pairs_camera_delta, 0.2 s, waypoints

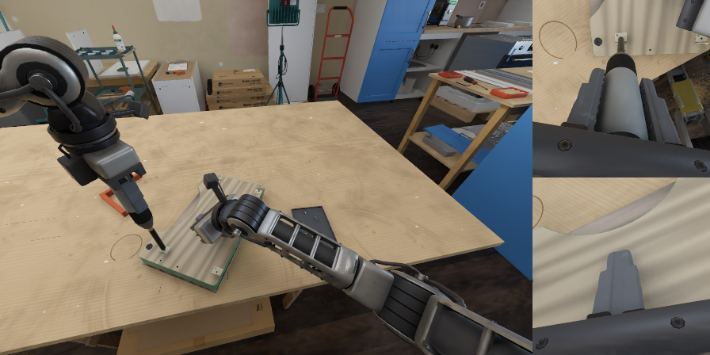R -166 107 527, -64 18 75, 56 -56 62, 0. L -236 40 364, 0 74 67, 83 38 -42, 32. Base. Head 4 42. Camera 487, 0 -74 -67

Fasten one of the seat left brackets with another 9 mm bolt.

R: position x=+1 y=+3 z=+3 rotation rx=-0.4 ry=+0.4 rz=-0.3 | L: position x=+0 y=-1 z=+0 rotation rx=-0.1 ry=+0.4 rz=-0.1 grip=-32 | head pan=-0.1 tilt=+0.0
